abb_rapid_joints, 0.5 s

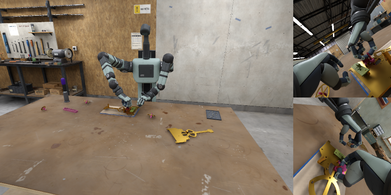R joints 122 30 30 94 5 -25 -81, 532 -133 39, -2 1 -100, 37 93 0, 0, tips 15 29 91, 16 46 92, 5 37 55, -8 35 50. L joints 117 -4 16 108 -36 57 -33, 546 -47 55, 44 -50 -75, -76 24 -60, 8, tips 15 -25 91, 15 -54 92, 5 -36 62, -8 -34 55. Torso joints 606. Base. Camera 1648 56 526, -94 -3 -34, -3 100 0
T_ROB_R: MoveAbsJ [121.7,30.4,30.4,94.4,5.2,-25.0,-81.3], vmax, fine, tool0;
T_ROB_R: g_MoveTo 0.4;
T_ROB_R: Set_thumb [14.7,28.6,90.7];
T_ROB_R: Set_index [15.9,45.8,92.1];
T_ROB_R: Set_middle [5.4,37.5,55.5];
T_ROB_R: Set_ring [-8.3,35.5,49.7];
T_ROB_L: MoveAbsJ [116.5,-4.1,15.6,108.1,-35.7,56.6,-32.6], vmax, fine, tool0;
T_ROB_L: g_MoveTo 8.0;
T_ROB_L: Set_thumb [14.6,-24.8,90.6];
T_ROB_L: Set_index [14.5,-54.3,91.9];
T_ROB_L: Set_middle [5.2,-36.4,61.9];
T_ROB_L: Set_ring [-8.2,-33.6,55.5];
Set_torso [606.1];
Set_base [0.0,0.0,0.0];

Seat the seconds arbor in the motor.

T_ROB_R: MoveAbsJ [121.6,30.4,30.4,94.4,5.2,-25.0,-81.4], vmax, fine, tool0;
T_ROB_R: g_MoveTo 7.6;
T_ROB_R: Set_thumb [14.7,24.5,90.7];
T_ROB_R: Set_index [14.9,52.1,91.9];
T_ROB_R: Set_middle [5.4,37.5,55.4];
T_ROB_R: Set_ring [-8.3,34.7,50.3];
T_ROB_L: g_MoveTo 8.5;
T_ROB_L: Set_thumb [14.3,-24.1,90.6];
T_ROB_L: Set_index [15.2,-53.5,91.9];
T_ROB_L: Set_middle [5.2,-36.5,62.1];
T_ROB_L: Set_ring [-8.2,-33.6,55.6];
